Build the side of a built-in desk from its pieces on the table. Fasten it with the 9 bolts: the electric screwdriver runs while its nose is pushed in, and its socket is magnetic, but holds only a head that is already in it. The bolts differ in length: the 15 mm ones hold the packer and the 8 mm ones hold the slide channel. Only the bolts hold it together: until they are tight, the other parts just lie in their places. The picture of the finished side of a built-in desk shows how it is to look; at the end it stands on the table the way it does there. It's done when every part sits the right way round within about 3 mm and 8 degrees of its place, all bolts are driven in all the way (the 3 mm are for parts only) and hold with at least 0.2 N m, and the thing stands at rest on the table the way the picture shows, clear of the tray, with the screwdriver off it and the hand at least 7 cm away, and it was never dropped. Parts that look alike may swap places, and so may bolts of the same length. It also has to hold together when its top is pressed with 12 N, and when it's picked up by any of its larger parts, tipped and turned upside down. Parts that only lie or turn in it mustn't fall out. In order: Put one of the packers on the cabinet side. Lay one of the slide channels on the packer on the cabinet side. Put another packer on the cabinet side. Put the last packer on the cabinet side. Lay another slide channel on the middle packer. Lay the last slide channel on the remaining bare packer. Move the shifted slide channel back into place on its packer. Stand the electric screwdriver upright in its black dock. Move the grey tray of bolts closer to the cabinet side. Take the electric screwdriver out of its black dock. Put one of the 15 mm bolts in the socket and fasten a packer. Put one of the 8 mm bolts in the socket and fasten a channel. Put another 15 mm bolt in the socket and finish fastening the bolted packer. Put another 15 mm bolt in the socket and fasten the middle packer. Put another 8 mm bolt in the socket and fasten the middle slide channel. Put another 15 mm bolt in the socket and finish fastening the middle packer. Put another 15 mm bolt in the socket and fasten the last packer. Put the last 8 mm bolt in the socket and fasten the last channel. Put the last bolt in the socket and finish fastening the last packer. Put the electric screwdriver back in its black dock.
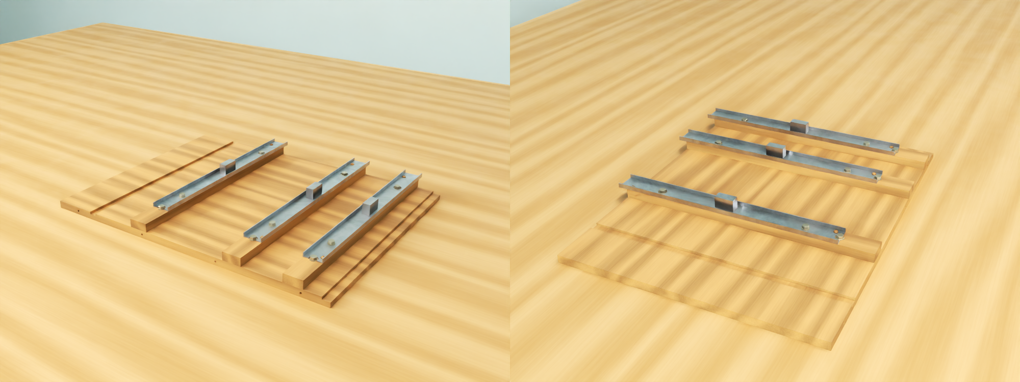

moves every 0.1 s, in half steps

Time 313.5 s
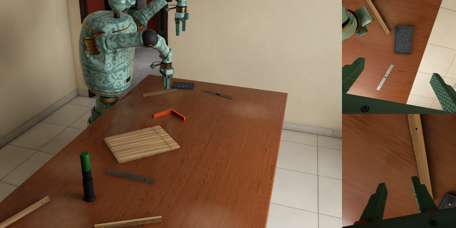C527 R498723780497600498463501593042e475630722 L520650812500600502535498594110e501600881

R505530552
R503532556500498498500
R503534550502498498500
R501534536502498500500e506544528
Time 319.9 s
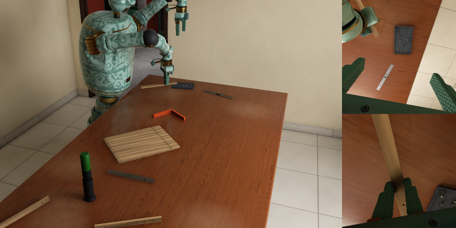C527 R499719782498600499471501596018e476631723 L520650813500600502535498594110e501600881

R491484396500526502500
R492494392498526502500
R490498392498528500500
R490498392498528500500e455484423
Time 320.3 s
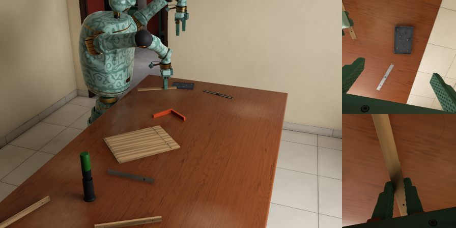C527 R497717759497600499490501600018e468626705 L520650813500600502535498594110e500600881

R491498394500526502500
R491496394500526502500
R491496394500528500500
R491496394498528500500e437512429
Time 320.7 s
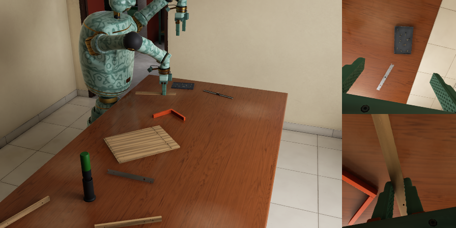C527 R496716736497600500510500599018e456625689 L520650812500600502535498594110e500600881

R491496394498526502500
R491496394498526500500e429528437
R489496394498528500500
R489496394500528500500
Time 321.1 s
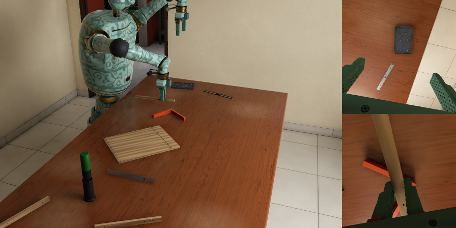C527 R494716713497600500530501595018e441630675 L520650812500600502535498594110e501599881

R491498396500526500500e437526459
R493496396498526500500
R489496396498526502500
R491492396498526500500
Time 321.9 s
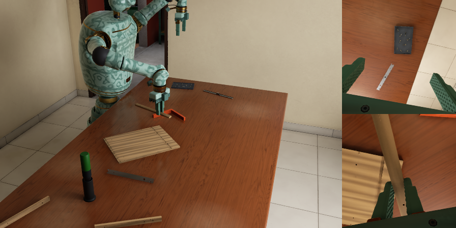C527 R491714667497600502565501576018e420637666 L520650812500600502535498594110e501600881

R491494396498526500500
R493494396498526500500
R493496396498526500500
R491496396498526500500
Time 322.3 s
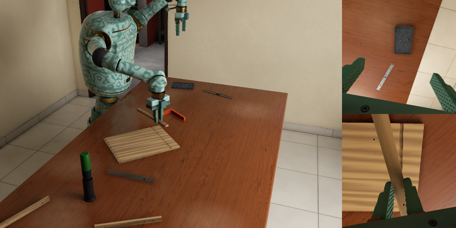C527 R489714644497600503578501562018e420638665 L520650812500600502535498594110e500600881

R493494396498526500500e530510508
R495494404498524500500
R495494416498522500500
R495496432498518500500
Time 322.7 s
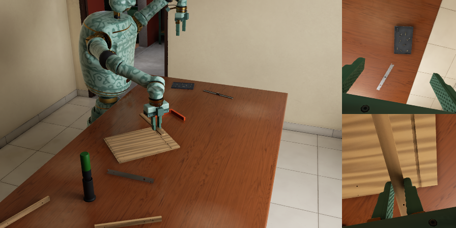C527 R487713624497600503588501547018e428642667 L520650812500600502535498594110e500600881

R497498450498514498500
R500500470498508500500
hold
hold
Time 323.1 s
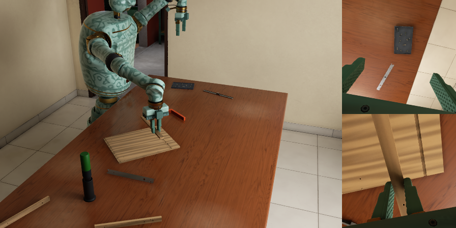C527 R487713618497600503590501543018e435646670 L520650812500600502535498594110e500600881

R500498502
hold
hold
hold
hold
hold
hold
hold
hold
R498498500
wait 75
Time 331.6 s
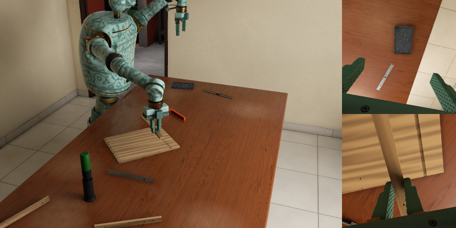C527 R487713618497600502590501543018e435646670 L520650812500600502535498594110e500600881

R498504504
R494516512
R492528516
R490538516500500498500
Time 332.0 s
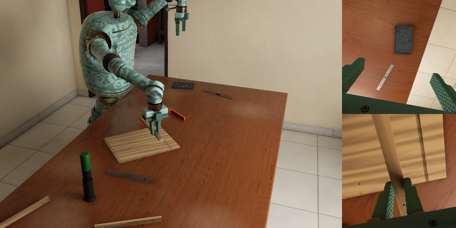C527 R486717621497600502590501543018e432646669 L520650812500600502535498594110e500600881

R492540514
R494536512
R494530512
R494528510
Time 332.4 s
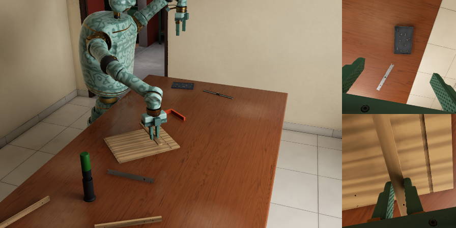C527 R484725623498600502590501543018e429649668 L520650812500600502535498594110e501600881

R494526508
R496522506
R498520504
R498518504
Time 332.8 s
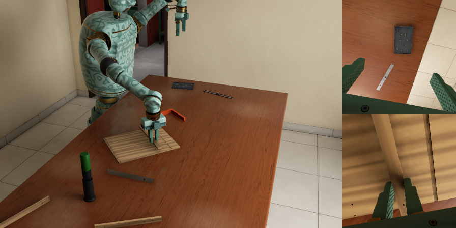C527 R484730624498600502590501543018e428651668 L520650812500600502535498594110e500600881

R498514502
R498512502
R498508500
R500506500
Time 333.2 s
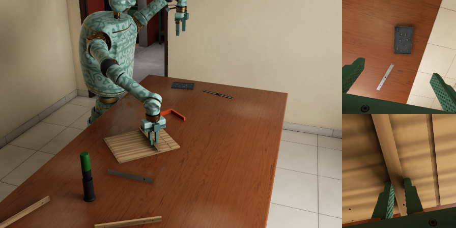C527 R484733624498600502590501543018e429653668 L520650812500600502535498594110e500600881

hold
hold
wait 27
R498500500
R498502502
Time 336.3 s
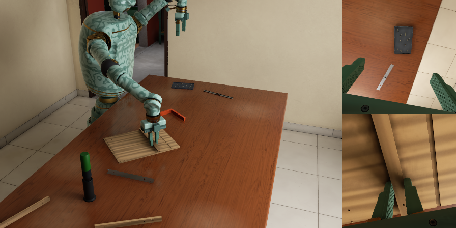C527 R484733624498600502590501543018e429653668 L520650812500600502535498594110e500600881

R500504502
R500504500
R500504500
R500504502
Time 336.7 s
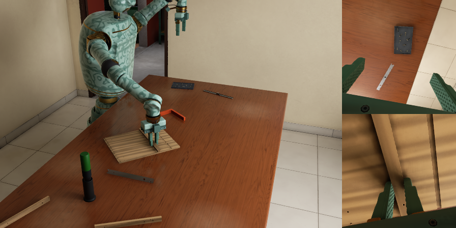C527 R484734625498600503590501544018e430654669 L520650813500600502535498594110e500600881

hold
R498502500
hold
R498504498
hold
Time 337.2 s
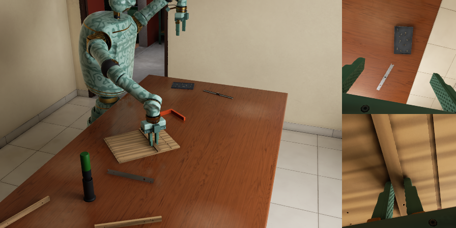C527 R484734625498600503590501543018e429654669 L520650813500600502535498594110e500600881

R500504496
hold
R500504498
hold
R500504500
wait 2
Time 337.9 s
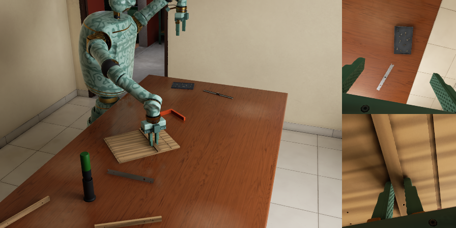C527 R484734625498600503590501543018e430654669 L520650813500600502535498594110e501600881

hold
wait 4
Re478564506
hold
hold
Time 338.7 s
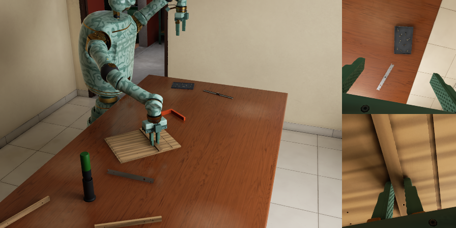C527 R485734626498600503589500545018e428659669 L520650812500600502535498594110e501599881

R490502492
hold
hold
hold
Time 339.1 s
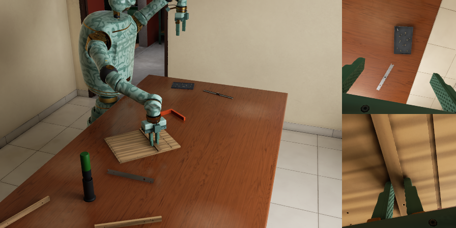C527 R484734625499600503590500544018e427662669 L520650813500600502535498594110e501600881

R496502496498500502500
hold
hold
hold
hold
hold
R494502496
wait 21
R494502496498500500514
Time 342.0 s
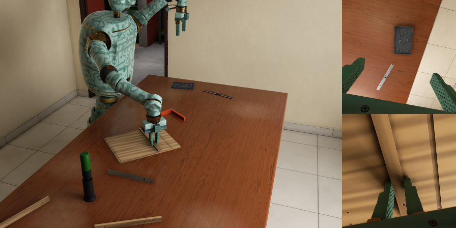C527 R484734625498600503590501544018e427662669 L520650813500600502535498594110e501600881

R494502496498500500512
R496498496
hold
R500492500500500500500
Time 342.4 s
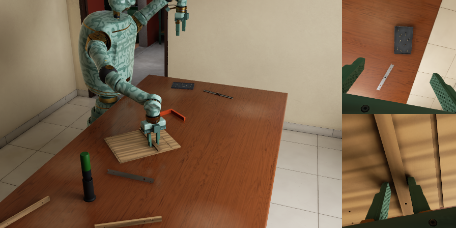C527 R484734624498600502590501544030e426662669 L520650812500600502535498594110e501600881

R498476500
R498458500
R498440500
R498430500
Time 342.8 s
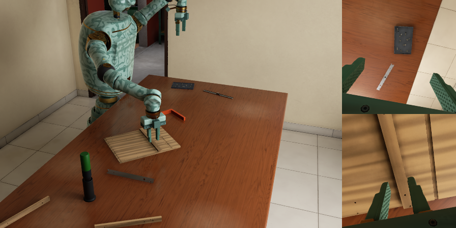C527 R484726624498600502590501544030e424658667 L520650812500600502535498594110e501600881

R498438502
R500454502
R500474500
hold
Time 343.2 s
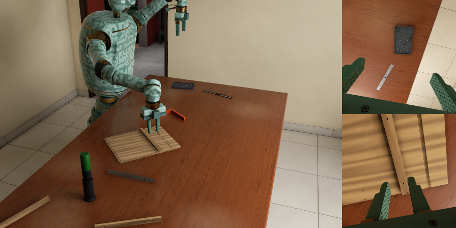C527 R484716624498600502590501544030e422654666 L520650812500600502535498594110e501600881

hold
hold
hold
hold
hold
hold
hold
hold
hold
hold
hold
hold
hold
R500498500
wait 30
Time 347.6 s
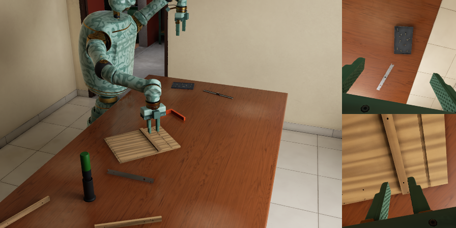C527 R484716624498600502590501544030e422654666 L520650812500600502535498594110e501600881

B500500494
B500500482
B500500467
B500500454
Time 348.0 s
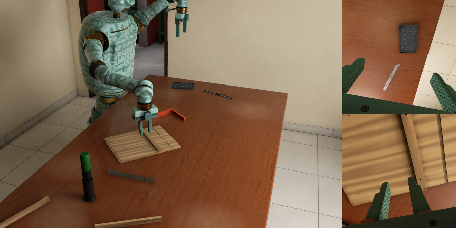C527 R471716619498600502593501537030e415654665 L520650804500600502542498591110e504600876

B500500444
B500501435
B501501429
B501500426
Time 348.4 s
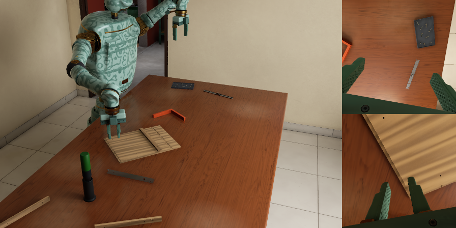C527 R433716609499600502598501518030e389654665 L518650781501600502559498581110e516600855

B500500426
B500500428
B500500434
B500500443
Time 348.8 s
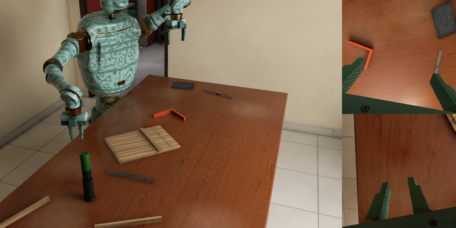C527 R392716606499600503600501498030e359654671 L510650757501600502574498567110e524599830

B500501455
B500501467
B500500481
hold
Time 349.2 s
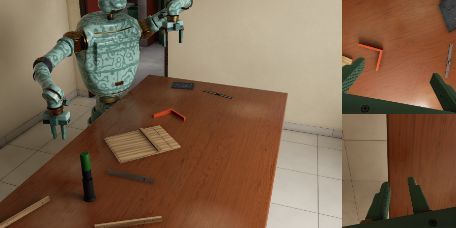C527 R376716608500600503599501490030e346654676 L506650748501600502579498561110e526599817

hold
hold
hold
hold
hold
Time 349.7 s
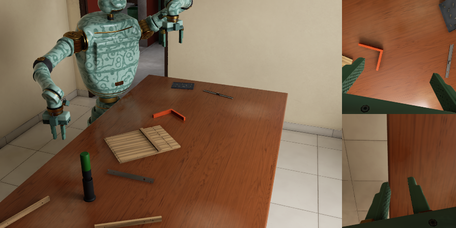C527 R376716608499600503599501490030e346654676 L506650748501600502579498561110e526600817

hold
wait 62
L502502502500500500497
L514512506500498500500
L528524512500498500492
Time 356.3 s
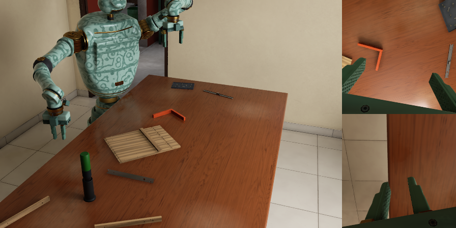C527 R376716608499600503599501490030e346654676 L506650749501600502579498561107e527600818

L542538521500496500500
L554550527500494500493
L562558531500494500500
L568560531500494500492
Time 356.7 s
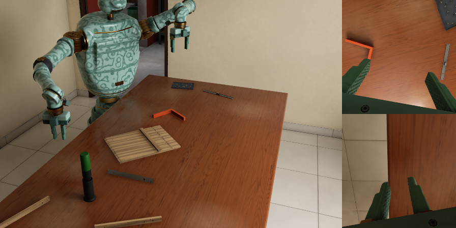C527 R376716608499600503599501490030e346654676 L516660753501600502577498564092e532609824

L570560531500492498500
L570560531500492498492
L570560531500492500500
L572562531500492500492
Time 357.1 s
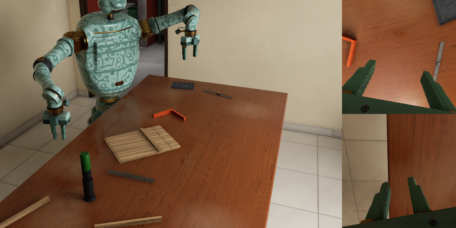C527 R376716608499600503599501490030e346654676 L531673759501600502573498568076e536619832

L572562531500494498500
L570562533500494498492
L570562533500492498500
L570560531498492498492
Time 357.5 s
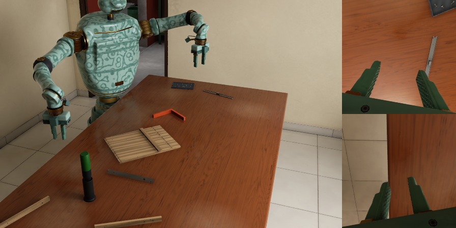C527 R376716608499600503599501490030e346654676 L547687766501600503570498572060e538629838

L570560529498494498500
L570560529500492500492
L572560531500492500500
L570562531500494498493
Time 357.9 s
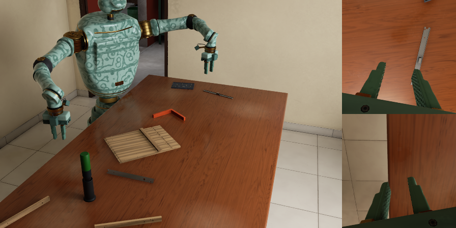C527 R376716608499600503599501490030e346654676 L564702773500600503565498576044e538635840

L568562529498494498500
L562560527498494498495
L552554523500494498500
L540548517500496498500
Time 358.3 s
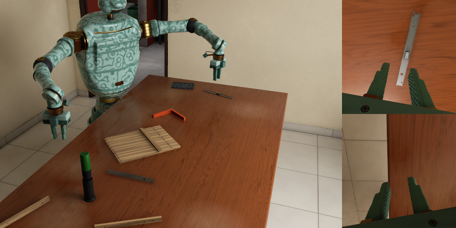C527 R376716608499600503599501490030e346654676 L577715779500600503562498579032e539641838

L524540508
L512532504498498498500
L504516500
Le500494496
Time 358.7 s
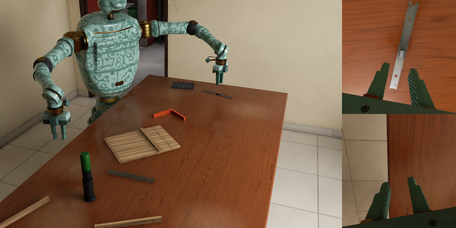C527 R376716608499600503599501490030e346654676 L581722780501600502561498579032e539644836

hold
hold
hold
hold
